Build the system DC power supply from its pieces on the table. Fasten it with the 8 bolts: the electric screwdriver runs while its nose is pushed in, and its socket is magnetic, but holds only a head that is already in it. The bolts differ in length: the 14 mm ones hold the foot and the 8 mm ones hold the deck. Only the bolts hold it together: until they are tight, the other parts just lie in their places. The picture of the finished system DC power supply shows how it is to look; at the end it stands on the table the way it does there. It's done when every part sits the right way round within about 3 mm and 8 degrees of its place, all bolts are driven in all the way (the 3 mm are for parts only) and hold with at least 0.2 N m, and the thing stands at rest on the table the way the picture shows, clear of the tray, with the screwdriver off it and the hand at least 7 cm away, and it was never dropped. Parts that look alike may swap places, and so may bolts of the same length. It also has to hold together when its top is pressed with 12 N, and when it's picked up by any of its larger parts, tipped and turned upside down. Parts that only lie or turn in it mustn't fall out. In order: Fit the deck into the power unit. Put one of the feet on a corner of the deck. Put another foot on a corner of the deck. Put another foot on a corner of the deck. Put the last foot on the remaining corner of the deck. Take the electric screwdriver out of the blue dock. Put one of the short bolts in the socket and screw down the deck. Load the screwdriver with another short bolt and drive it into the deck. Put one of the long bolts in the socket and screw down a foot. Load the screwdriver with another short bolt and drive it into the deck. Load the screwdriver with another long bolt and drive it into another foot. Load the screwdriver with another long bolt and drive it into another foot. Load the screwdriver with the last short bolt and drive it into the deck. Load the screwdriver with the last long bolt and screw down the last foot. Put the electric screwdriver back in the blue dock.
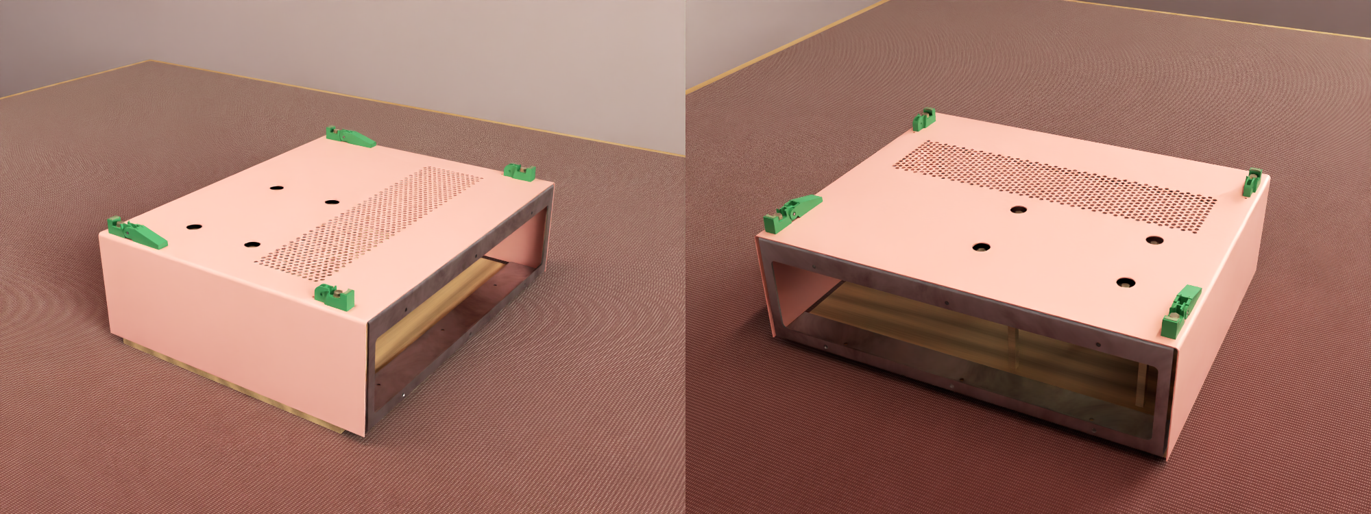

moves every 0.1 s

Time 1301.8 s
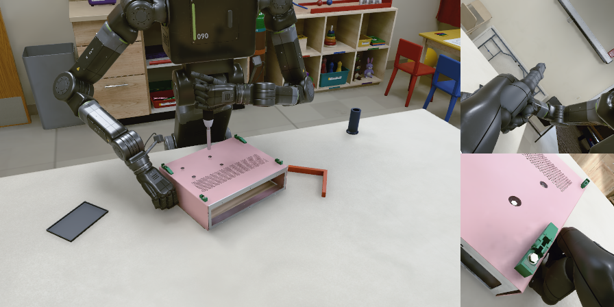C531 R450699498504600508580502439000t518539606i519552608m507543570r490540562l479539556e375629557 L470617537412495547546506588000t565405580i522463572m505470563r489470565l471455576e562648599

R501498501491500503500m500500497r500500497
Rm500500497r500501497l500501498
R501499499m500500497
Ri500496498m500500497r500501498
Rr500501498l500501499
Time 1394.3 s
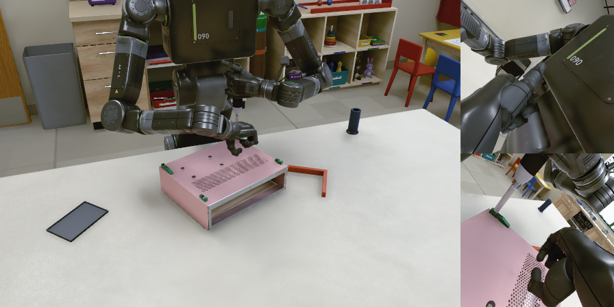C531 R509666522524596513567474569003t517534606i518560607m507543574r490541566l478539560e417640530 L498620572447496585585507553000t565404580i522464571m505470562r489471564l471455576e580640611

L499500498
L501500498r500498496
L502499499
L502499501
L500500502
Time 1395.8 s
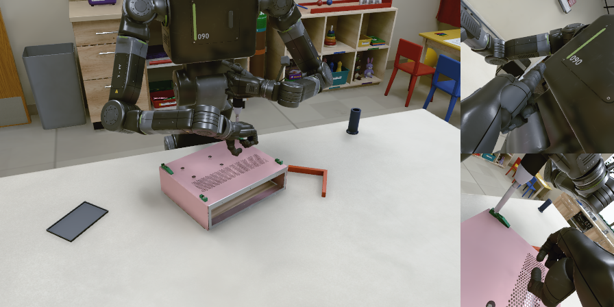C531 R509666522524596513567474569003t517534606i518560607m507543574r490541566l478539560e417640530 L498620573447496585585507553000t565404580i522464571m505471562r489471564l471455576e580640611

L497499498
L499499496
L501499496
L502500499
L500500501
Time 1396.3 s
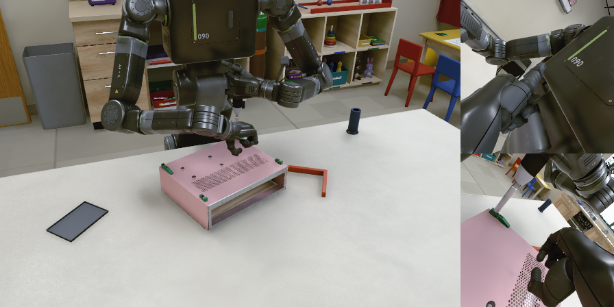C531 R509666522524596513567474569003t517534606i518560607m507543574r490541566l478539560e417640530 L498620572447496585585507553000t565404580i522464571m505471562r489471564l471455576e580640611

L499500502
hold
L500499500
hold
hold
Le505497499
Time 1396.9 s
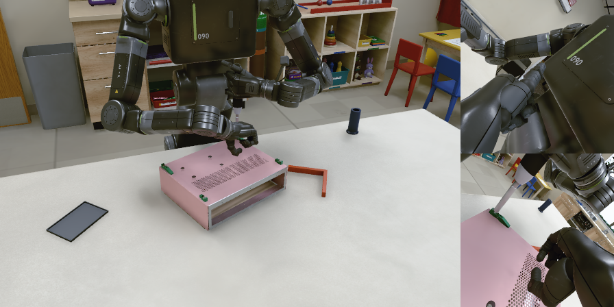C531 R509666522524596513567474569003t517534606i518560607m507543574r490541566l478539560e417640530 L498620572447496585585507553000t565404580i522464571m505471562r489471564l471455576e580640611

hold
hold
hold
hold
hold
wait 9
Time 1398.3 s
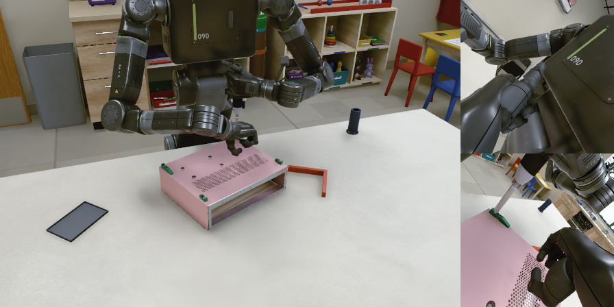C531 R509666522524596513567474569003t517534606i518560607m507543574r490541566l478539560e417640530 L498620572447496585585507553000t565404580i522464571m505471562r489471564l471455576e581639611

hold
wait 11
L499501500
hold
L499502500
L499502500
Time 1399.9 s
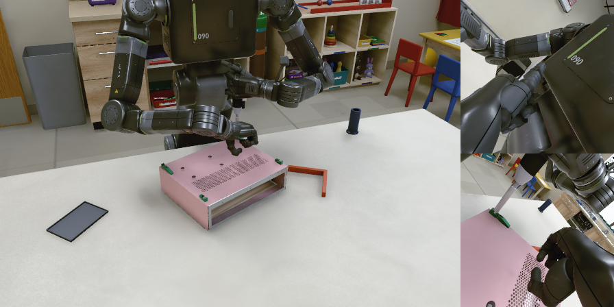C531 R509666522524596513567474569003t517534606i518560607m507543574r490541566l478539560e417640530 L498620573447497585585507553000t565404580i522464571m505471562r489471564l471455576e581639611

L499502501
hold
L500502500
hold
L500502500
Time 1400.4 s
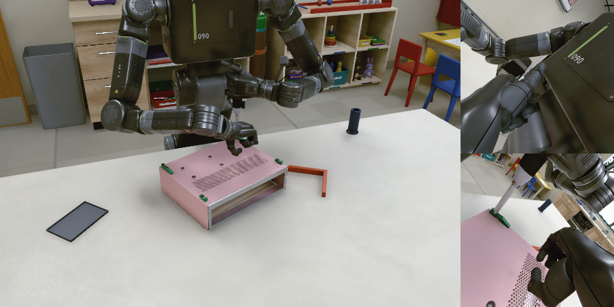C531 R509666522524596513567474569003t517534606i518560607m507543574r490541566l478539560e417640530 L498621573447497585585507553000t565404580i522464571m505471562r489471564l471455576e581639611

hold
L500502499
L500502499
hold
L499502500
